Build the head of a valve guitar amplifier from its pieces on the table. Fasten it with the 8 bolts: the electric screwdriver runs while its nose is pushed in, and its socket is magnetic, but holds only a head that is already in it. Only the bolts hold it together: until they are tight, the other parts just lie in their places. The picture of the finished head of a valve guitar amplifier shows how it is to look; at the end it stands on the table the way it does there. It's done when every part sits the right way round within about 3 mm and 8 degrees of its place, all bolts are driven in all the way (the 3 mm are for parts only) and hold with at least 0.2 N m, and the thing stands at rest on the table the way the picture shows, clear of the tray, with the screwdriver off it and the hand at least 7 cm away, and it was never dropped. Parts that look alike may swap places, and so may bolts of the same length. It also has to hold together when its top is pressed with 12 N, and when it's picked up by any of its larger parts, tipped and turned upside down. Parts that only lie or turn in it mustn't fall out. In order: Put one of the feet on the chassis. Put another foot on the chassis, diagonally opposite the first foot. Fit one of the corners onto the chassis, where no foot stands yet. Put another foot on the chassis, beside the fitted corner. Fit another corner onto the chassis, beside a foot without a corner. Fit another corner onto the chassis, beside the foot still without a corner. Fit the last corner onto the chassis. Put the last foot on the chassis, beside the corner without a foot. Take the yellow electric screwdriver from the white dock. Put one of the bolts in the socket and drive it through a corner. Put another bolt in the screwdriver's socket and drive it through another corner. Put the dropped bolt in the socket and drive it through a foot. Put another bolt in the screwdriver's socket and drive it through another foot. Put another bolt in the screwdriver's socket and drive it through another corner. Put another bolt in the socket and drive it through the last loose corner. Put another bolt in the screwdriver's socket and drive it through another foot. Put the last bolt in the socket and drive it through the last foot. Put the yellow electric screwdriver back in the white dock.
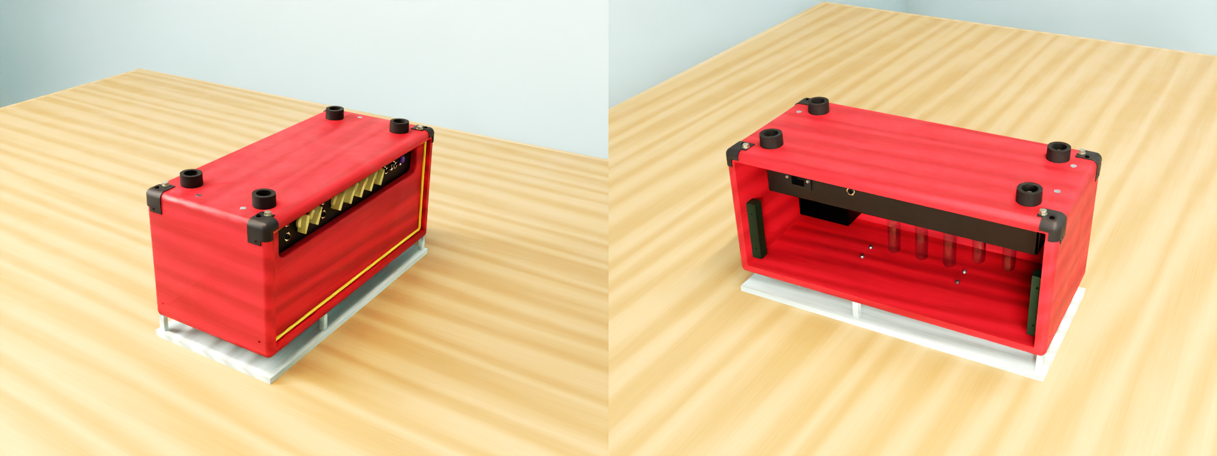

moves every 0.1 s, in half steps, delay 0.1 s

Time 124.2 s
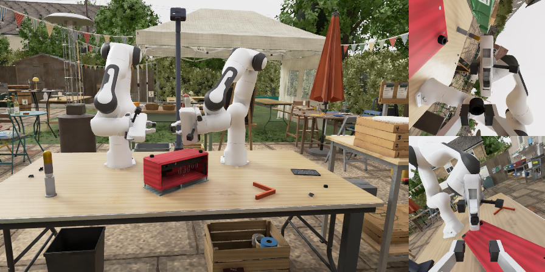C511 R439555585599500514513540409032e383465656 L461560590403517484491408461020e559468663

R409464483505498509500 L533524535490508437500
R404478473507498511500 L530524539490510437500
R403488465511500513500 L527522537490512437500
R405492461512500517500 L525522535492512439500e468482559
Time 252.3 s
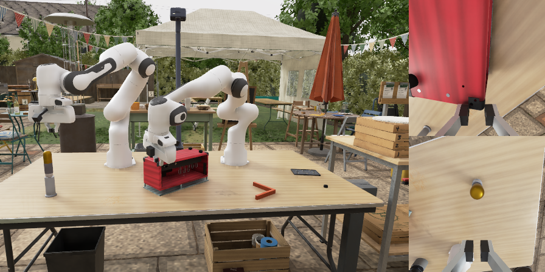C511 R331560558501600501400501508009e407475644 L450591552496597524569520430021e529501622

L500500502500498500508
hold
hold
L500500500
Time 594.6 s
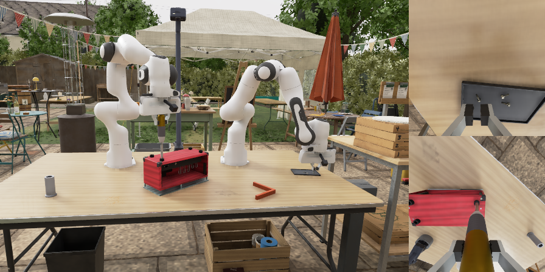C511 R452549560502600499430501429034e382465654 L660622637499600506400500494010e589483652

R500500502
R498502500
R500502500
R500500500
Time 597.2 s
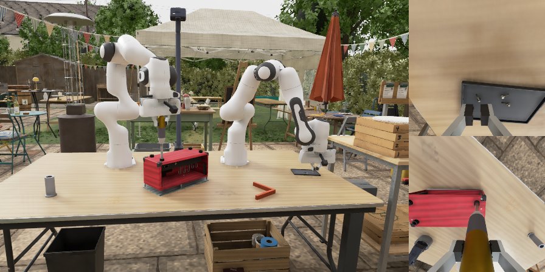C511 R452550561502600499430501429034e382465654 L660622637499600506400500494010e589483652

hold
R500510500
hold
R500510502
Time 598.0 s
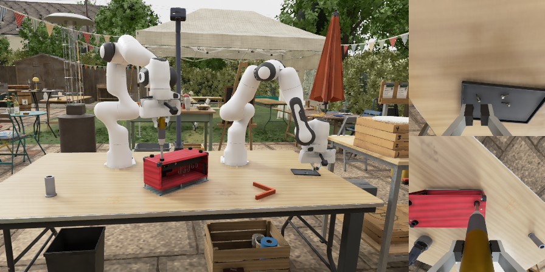C511 R452551560502600499430501429034e382465653 L660622637499600506400500494010e589483652

hold
hold
hold
hold
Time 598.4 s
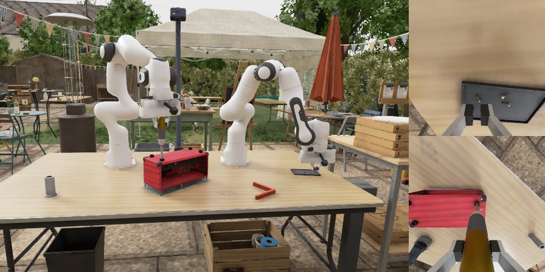C511 R452551560502600499430501429034e382465653 L660622637499600506400500494010e589483652

hold
hold
R500512502
hold
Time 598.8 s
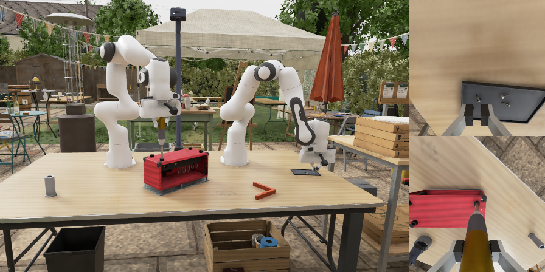C511 R452551560502600499430501429034e382465653 L660622637499600506400500494010e589483652

hold
R500512500
hold
hold
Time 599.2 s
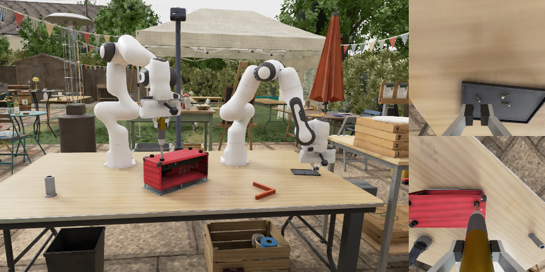C511 R452552560502600499430501429034e382465653 L660622637499600506400500494010e589483652

hold
R500512502
hold
hold
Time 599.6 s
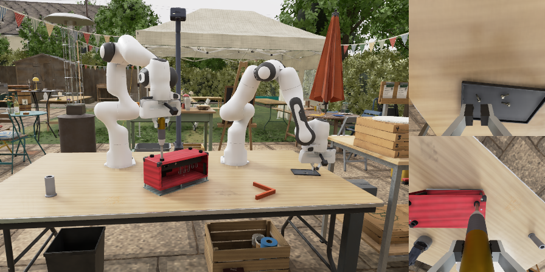C511 R452552560502600499430501429034e382465653 L660622637499600506400500494010e589483652

hold
hold
R498512500
hold
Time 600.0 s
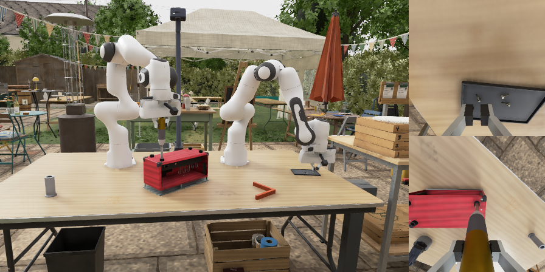C511 R452552561502600499430501429034e382465653 L660622637499600506400500494010e589483652

hold
hold
R500512502
hold
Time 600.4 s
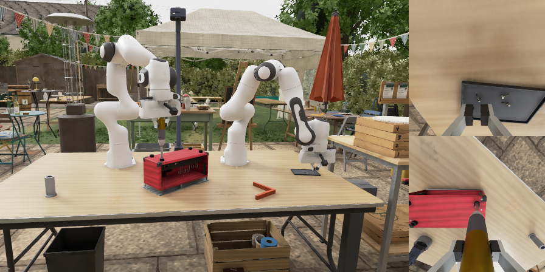C511 R452552560502600499430501429034e382465653 L660622637499600506400500494010e589483652

hold
hold
hold
hold
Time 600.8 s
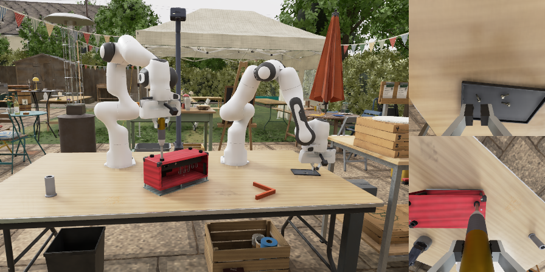C511 R452552560502600499430501429034e382465653 L660622637499600506400500494010e589483652

hold
hold
hold
R500512500
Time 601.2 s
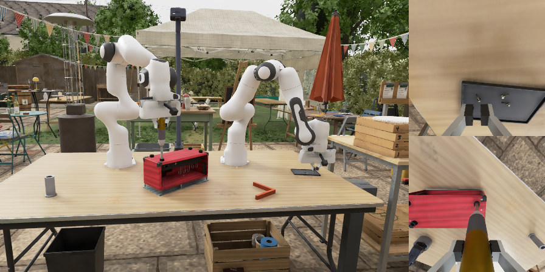C511 R452552560502600499430501429034e382465653 L660622637499600506400500494010e589483652

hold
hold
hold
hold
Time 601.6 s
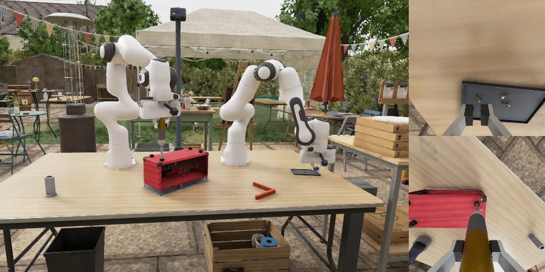C511 R452552560502600499430501428034e382466653 L660622637499600506400500494010e589483652

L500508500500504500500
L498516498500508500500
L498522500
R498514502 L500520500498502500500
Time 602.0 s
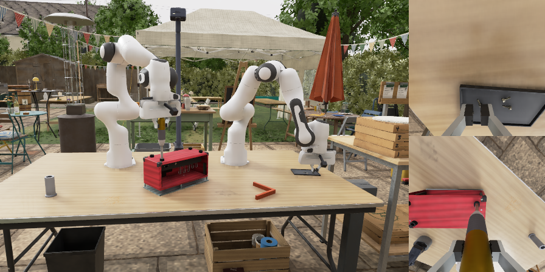C511 R452552560502600499430501429034e382466653 L660625637499600506400499498010e590484651

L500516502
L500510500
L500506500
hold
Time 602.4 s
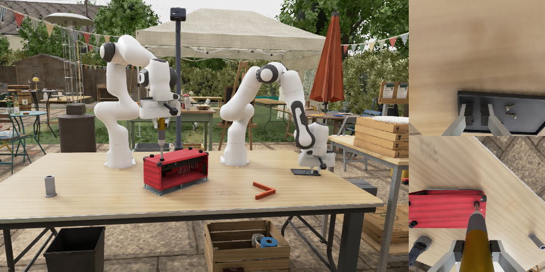C511 R452552560502600499430501429034e382465653 L660628637499600505400499498010e592486651

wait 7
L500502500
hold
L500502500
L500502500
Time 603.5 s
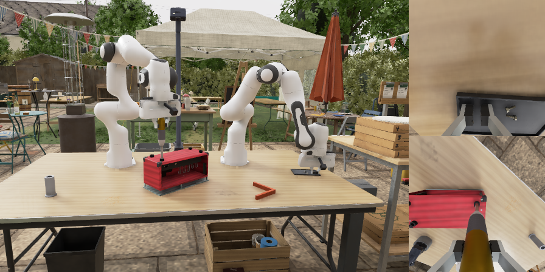C511 R452552560502600499430501429034e382465653 L660628637499600505400499498010e593487651

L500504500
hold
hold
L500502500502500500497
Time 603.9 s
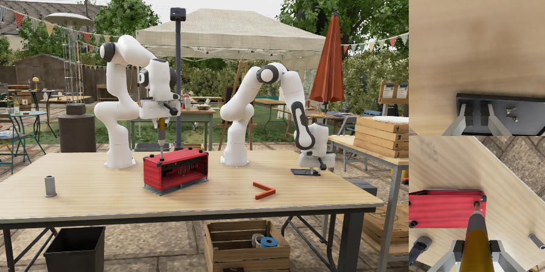C511 R452552560502600499430501429034e382465653 L660629637499600505400499498010e593487650

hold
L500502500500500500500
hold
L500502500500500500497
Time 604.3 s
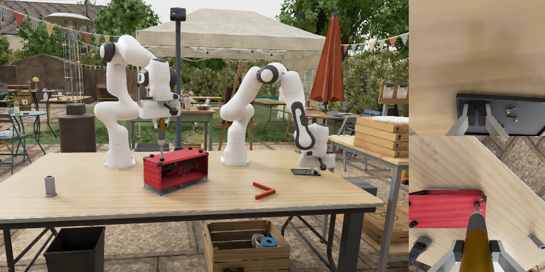C511 R452552560502600499430501429034e382465653 L660629637499600505400499498004e593487650

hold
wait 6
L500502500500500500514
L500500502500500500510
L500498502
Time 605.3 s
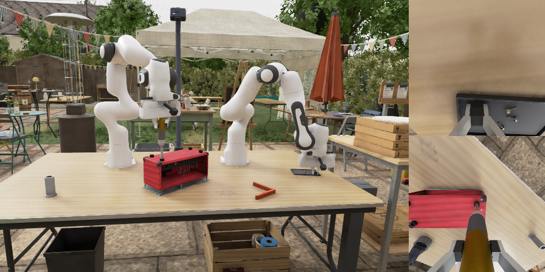C511 R452552560502600499430501429034e382465653 L660628637499600505400499499000e593487650

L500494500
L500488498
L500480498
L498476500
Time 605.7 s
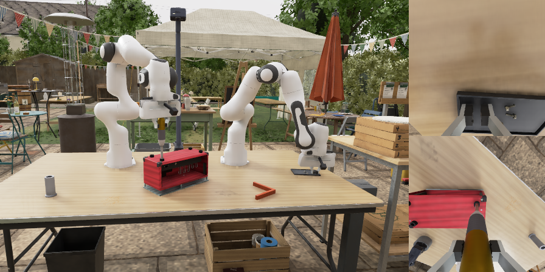C511 R452552560502600499430501429034e382465653 L660627637499600506400499499010e592486651

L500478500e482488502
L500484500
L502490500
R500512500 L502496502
